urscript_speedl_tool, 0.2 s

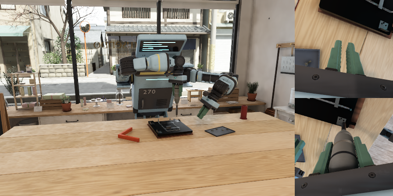R 188 238 1221, 0 100 0, -69 0 72, 37. L 313 355 1124, -53 85 1, -30 -20 93, 11. Base. Camera 1201, 0 21 98, 100 1 0

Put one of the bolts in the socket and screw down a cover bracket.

speedl(in_tool([-0.002, -0.001, 0.004, 0.00, 0.00, 0.00]), a=5) # right
rq_move(193) # right
speedl(in_tool([-0.195, -0.095, -0.066, 0.51, -1.06, -0.39]), a=5) # left
rq_move(230) # left
set_base([0.000, 0.000, 0.00])
